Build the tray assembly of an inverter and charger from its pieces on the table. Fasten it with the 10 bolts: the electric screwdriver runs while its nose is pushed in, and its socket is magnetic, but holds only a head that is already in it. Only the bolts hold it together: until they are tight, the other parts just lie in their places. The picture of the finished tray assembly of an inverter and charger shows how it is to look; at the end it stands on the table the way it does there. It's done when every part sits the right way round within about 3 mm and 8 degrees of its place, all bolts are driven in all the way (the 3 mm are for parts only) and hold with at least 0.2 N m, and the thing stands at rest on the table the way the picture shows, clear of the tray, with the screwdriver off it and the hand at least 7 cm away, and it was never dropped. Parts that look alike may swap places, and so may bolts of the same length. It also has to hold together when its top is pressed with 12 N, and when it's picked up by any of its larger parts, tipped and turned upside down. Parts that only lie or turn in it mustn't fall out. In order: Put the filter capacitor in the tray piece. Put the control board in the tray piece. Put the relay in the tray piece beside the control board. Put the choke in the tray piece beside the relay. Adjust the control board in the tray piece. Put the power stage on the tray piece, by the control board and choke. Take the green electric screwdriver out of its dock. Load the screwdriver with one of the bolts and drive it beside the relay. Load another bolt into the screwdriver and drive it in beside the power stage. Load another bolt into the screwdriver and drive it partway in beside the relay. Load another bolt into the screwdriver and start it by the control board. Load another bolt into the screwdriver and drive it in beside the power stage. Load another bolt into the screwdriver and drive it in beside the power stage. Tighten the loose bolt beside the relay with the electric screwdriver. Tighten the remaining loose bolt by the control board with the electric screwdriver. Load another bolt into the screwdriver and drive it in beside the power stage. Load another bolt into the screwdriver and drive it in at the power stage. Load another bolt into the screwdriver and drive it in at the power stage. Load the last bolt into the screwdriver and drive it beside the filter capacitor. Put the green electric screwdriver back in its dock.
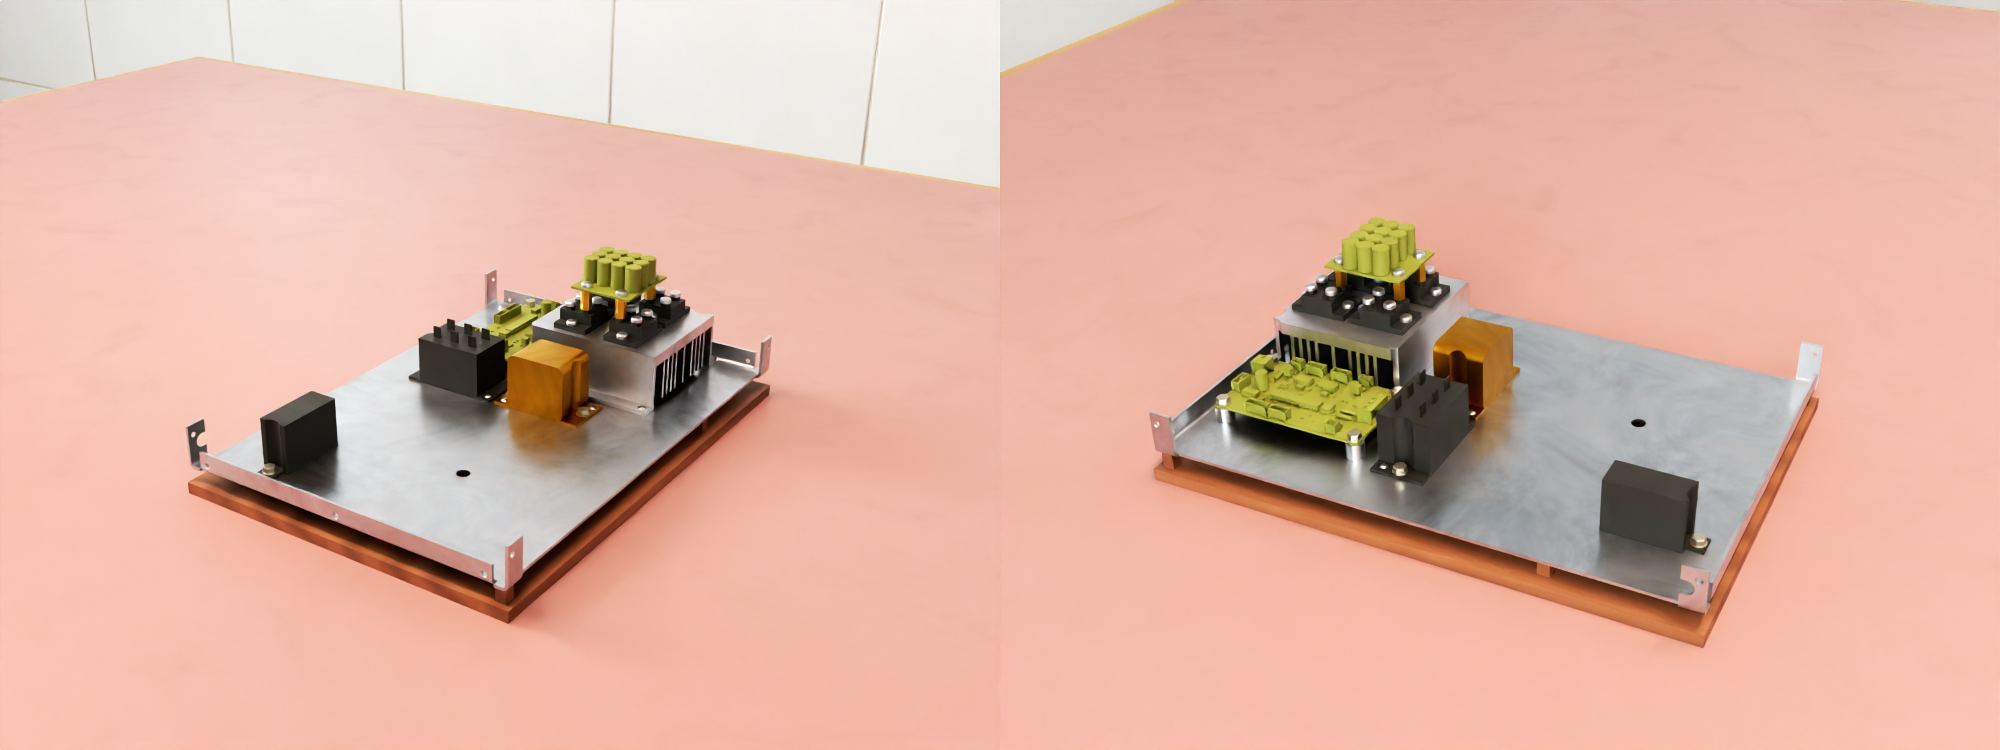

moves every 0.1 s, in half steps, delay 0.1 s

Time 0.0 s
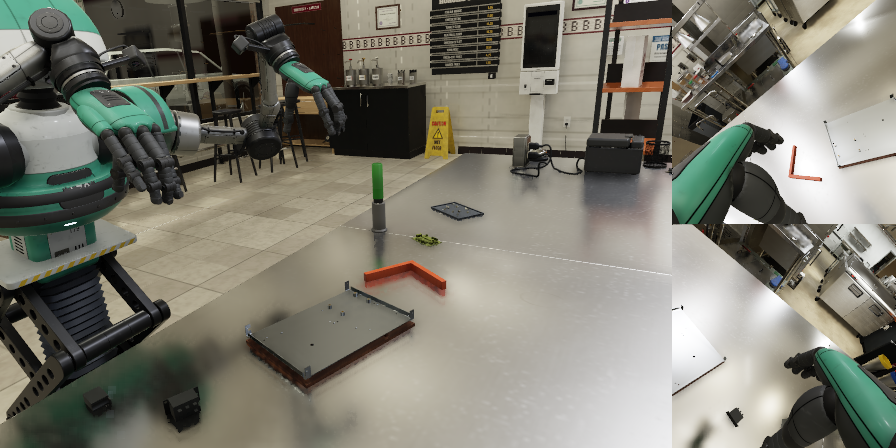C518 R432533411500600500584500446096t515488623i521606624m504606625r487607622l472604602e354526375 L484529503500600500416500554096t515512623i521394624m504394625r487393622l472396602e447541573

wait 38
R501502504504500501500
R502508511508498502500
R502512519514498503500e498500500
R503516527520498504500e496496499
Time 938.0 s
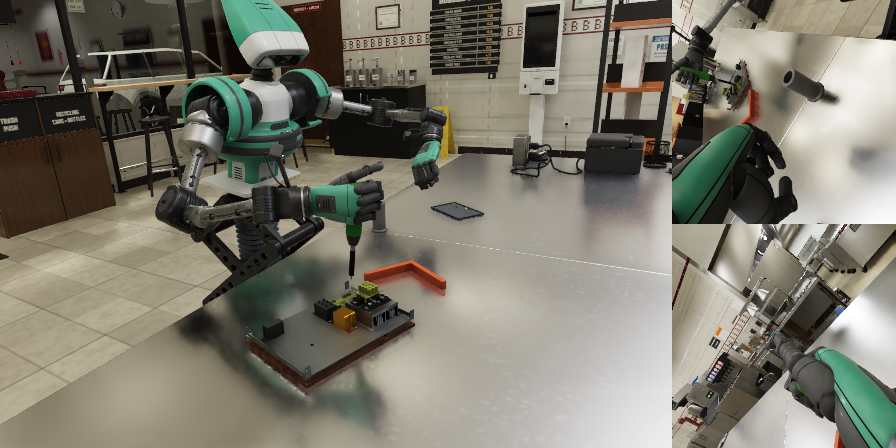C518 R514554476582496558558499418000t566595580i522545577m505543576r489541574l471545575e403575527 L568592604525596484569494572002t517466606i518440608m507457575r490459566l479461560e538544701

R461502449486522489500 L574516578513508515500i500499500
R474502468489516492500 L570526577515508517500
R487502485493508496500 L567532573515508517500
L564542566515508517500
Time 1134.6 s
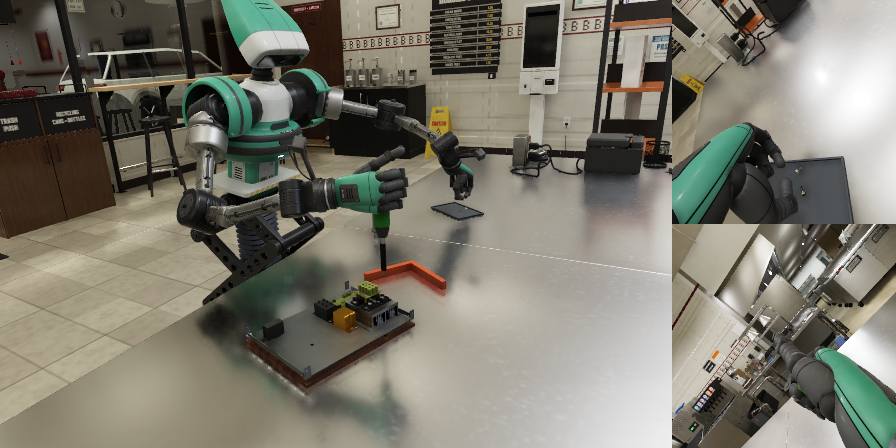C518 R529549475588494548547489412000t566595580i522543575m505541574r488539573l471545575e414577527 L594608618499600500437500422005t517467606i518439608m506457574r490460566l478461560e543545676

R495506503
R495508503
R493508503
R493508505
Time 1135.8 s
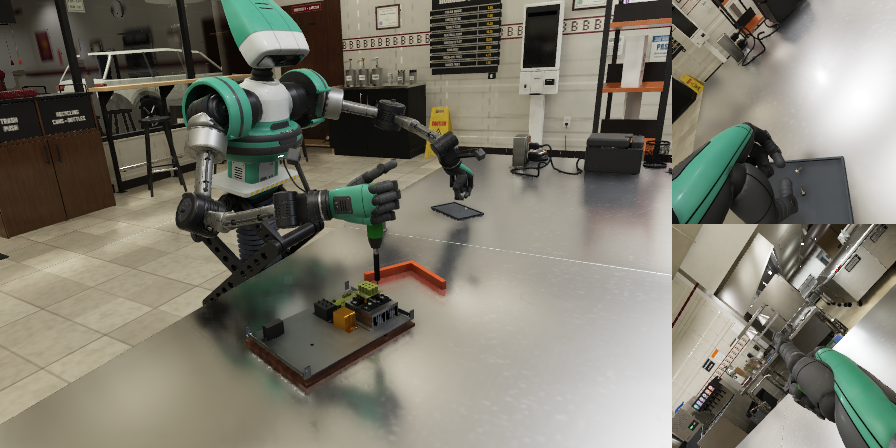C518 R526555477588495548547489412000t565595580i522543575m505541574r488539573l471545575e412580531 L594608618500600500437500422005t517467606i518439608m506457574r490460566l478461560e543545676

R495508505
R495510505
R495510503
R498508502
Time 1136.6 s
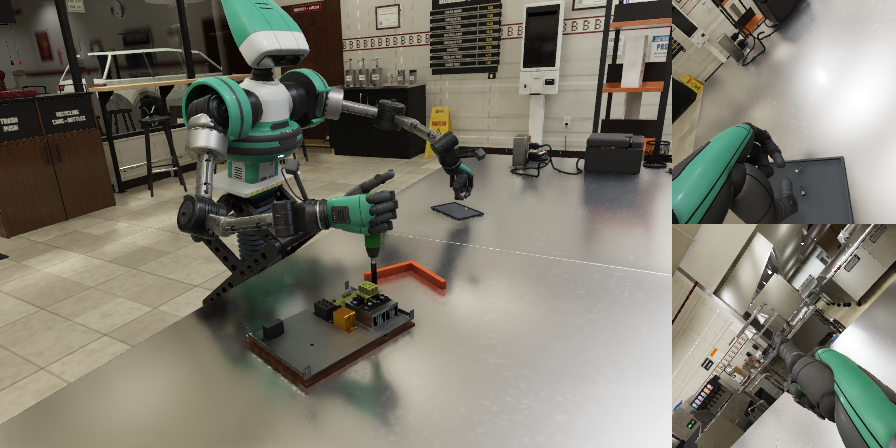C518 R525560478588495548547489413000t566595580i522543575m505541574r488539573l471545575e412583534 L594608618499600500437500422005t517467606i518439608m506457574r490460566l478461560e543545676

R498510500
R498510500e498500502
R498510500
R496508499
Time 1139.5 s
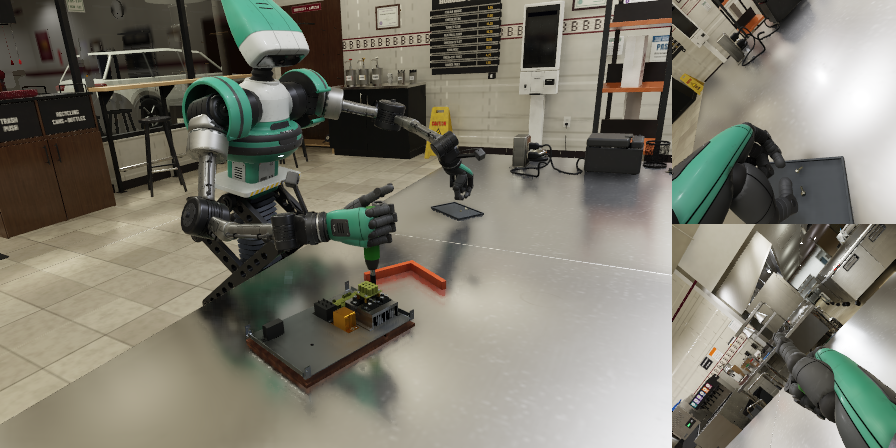C518 R524566477588495548547489413000t566595580i522543575m505541574r488539573l471545575e413584535 L594608618500600500437500422005t517467606i518439608m506457574r490460566l478461560e543545676

R501502504
hold
R496502501
R496500499
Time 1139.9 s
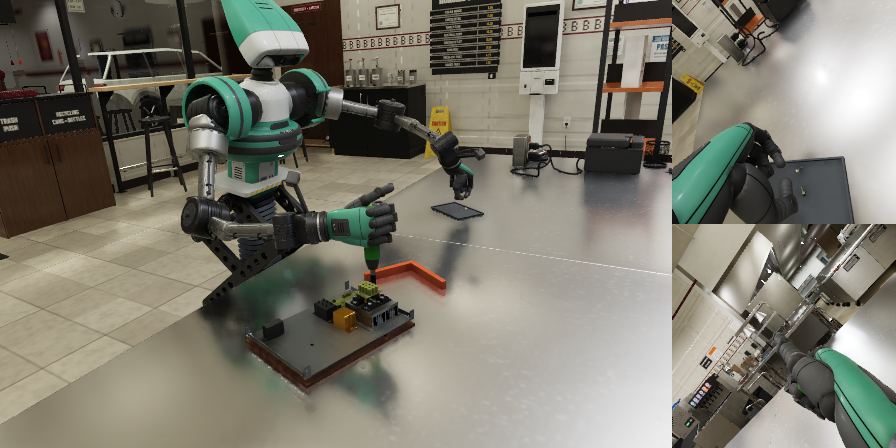C518 R524566477588496548547489413000t566595580i522543575m505541574r488539573l471545575e413584536 L594608618500600500437500422005t517467606i518439608m506457574r490460566l478461560e543545676

hold
R500502500
R500502502
R499502504
R500502502
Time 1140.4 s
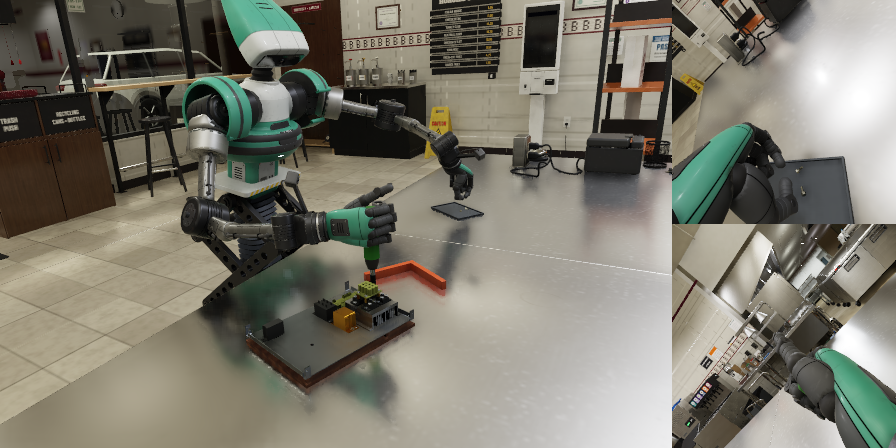C518 R524566478588496548547488413000t566595580i522543575m505541574r488539573l471545575e413584536 L594608618500600500437500422005t517467606i518439608m506457574r490460566l478461560e543545676

R500502498
R500504498
R502510500
R502512502
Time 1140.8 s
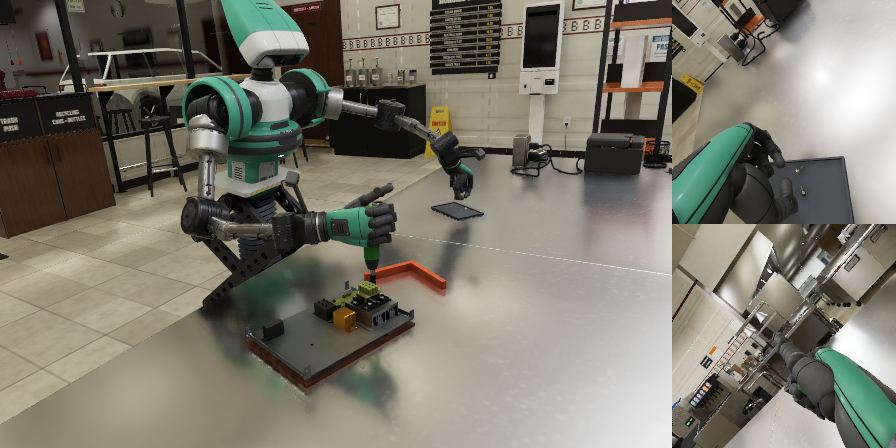C518 R524566478588496548547488413000t566595580i522543575m505541574r488539573l471545575e413584536 L594608618500600500437500422005t517467606i518439608m506457574r490460566l478461560e543545676

R502512502
R502514502
R504514501
hold
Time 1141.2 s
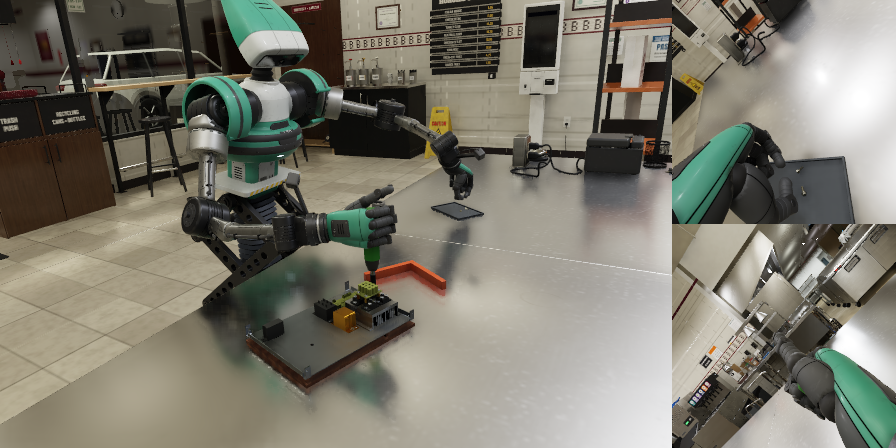C518 R524567478588497548547488413000t566595580i522543575m505541574r488539573l471545575e413585536 L594608619500600500437500422005t517467606i518439608m506457574r490460566l478461560e543545676

hold
hold
R500512500
hold
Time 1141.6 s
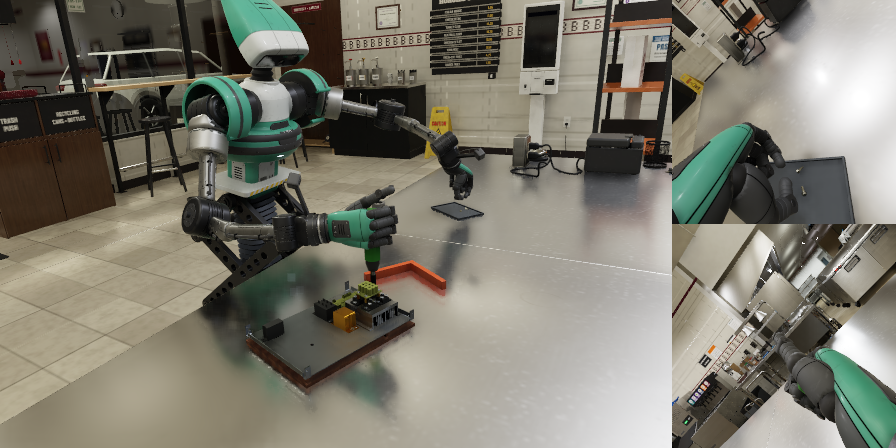C518 R525567478588497548547488413000t566595580i522543575m505541574r488539573l471545575e413584536 L594608619500600500437500422005t517467606i518439608m506457574r490460566l478461560e543545676

hold
hold
R500512500
hold
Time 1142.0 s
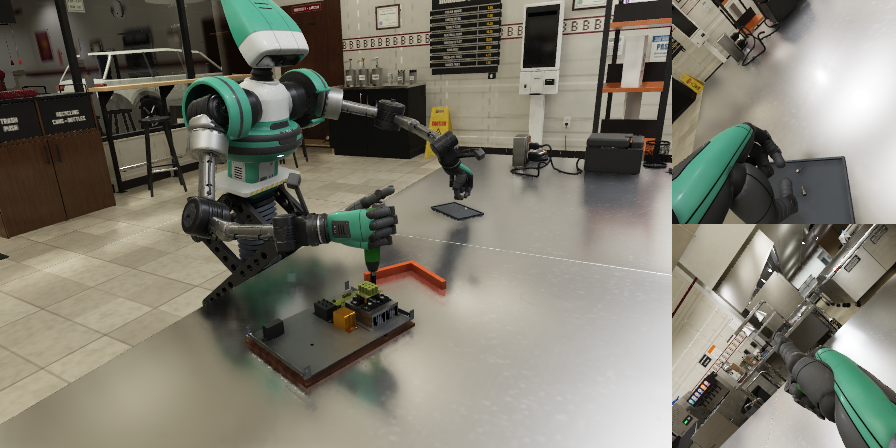C518 R524567478588497548547488413000t566595580i522543575m505541574r488539573l471545575e413585536 L594608619500600500437500422005t517467606i518439608m506457574r490460566l478461560e543545676

hold
hold
hold
hold
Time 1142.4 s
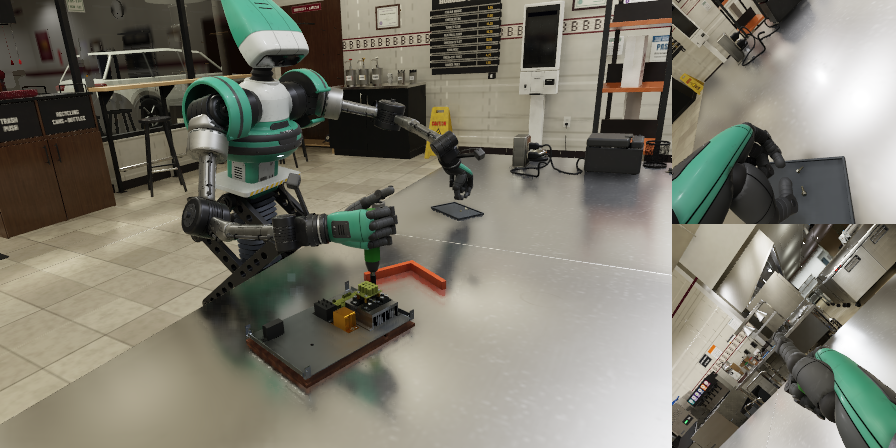C518 R524568478588497548547488413000t566595580i522543575m505541574r488539573l471545575e413585536 L594608619500600500437500422005t517467606i518439608m506457574r490460566l478461560e543545676

hold
hold
R502512498
hold
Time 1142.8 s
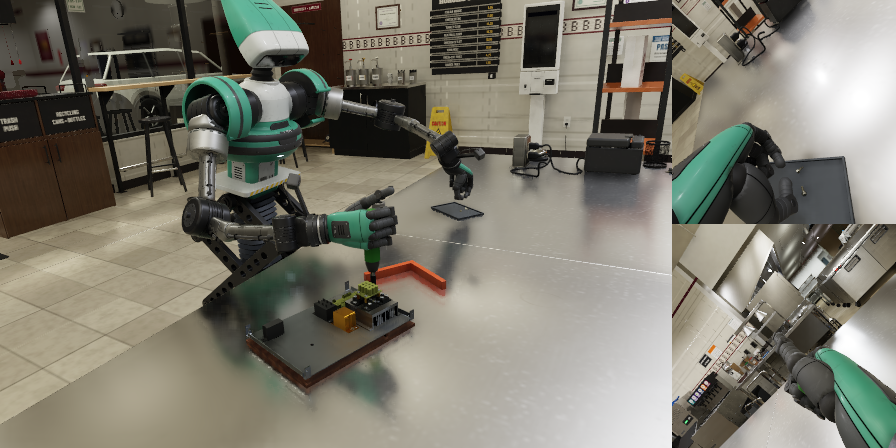C518 R524568478588497548547488413000t566595580i522543575m505541574r488539573l471545575e413585536 L594608619500600500437500422005t517467606i518439608m506457574r490460566l478461560e543545676

hold
hold
hold
hold
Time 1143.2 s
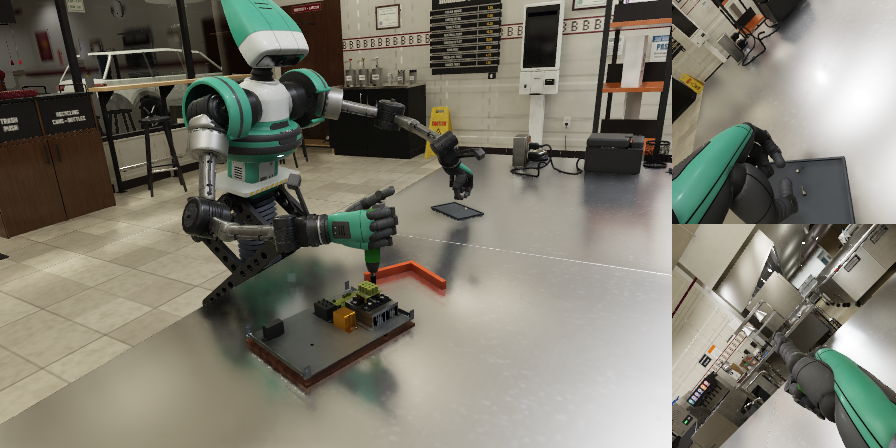C518 R525568478588497548547488413000t566595580i522543575m505541574r488539573l471545575e413585536 L594608619500600500437500422005t517467606i518439608m506457574r490460566l478461560e543545676

hold
hold
hold
hold
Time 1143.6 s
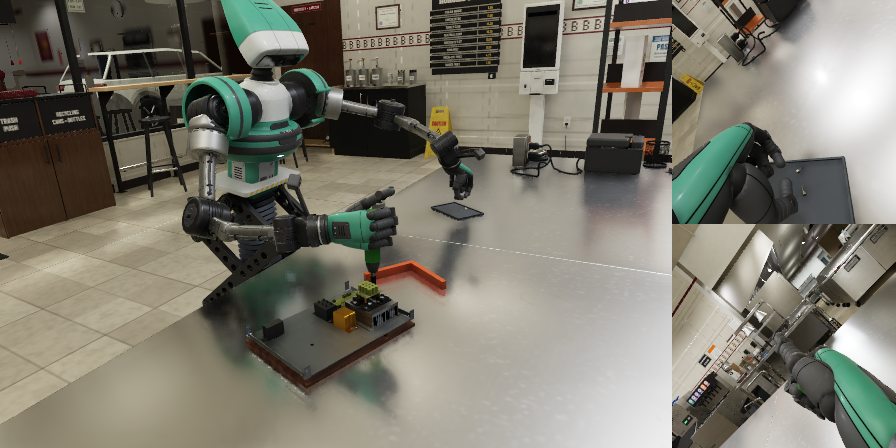C518 R525568478588497548547488413000t566595580i522543575m505541574r488539573l471545575e413585536 L594608619500600500437500422005t517467606i518439608m506457574r490460566l478461560e543545676

R500512500
hold
hold
hold
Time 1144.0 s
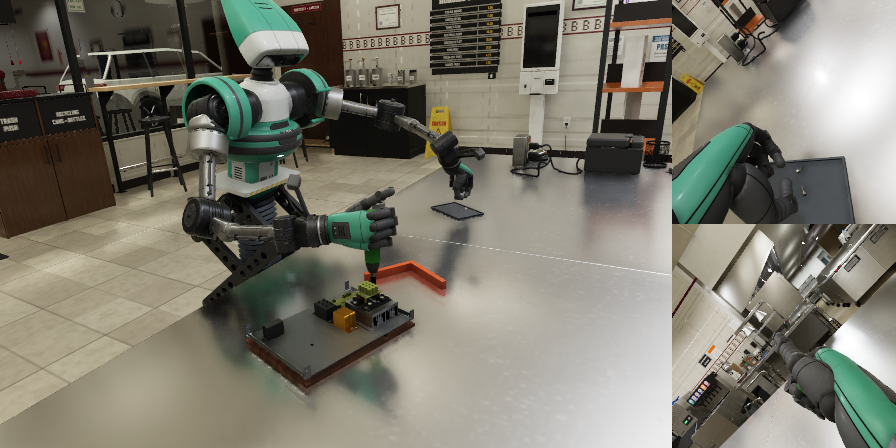C518 R524568478588497548547488413000t566595580i522543575m505541574r488539573l471545575e413585536 L594608619500600500437500422005t517467606i518439608m506457574r490460566l478461560e543545676

hold
hold
Rm500502496r500501497
Ri500501496
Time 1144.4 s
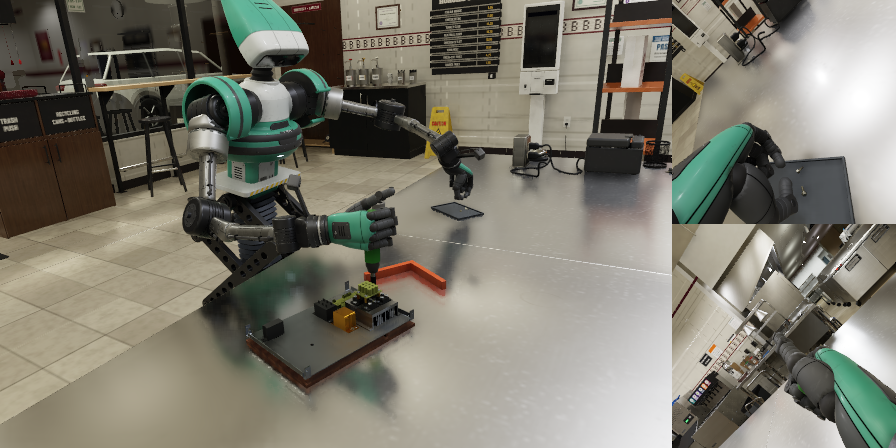C518 R524568478587497548548488413000t566595580i522543575m505540574r488539573l471545575e414585536 L594608619500600500437500422005t517467606i518439608m506457574r490460566l478461560e543545676

R500512500503502496500
R500506498
R498500498
R497494495
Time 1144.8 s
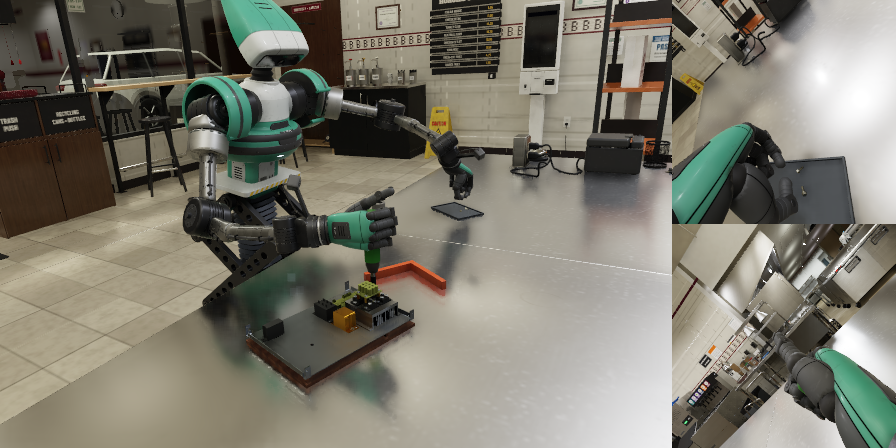C518 R524568478588497548547487413000t566595580i522542575m505540574r489539573l471545575e413585536 L594608619500600500437500422005t517467606i518439608m506457574r490460566l478461560e543545676

R497494495
hold
hold
hold
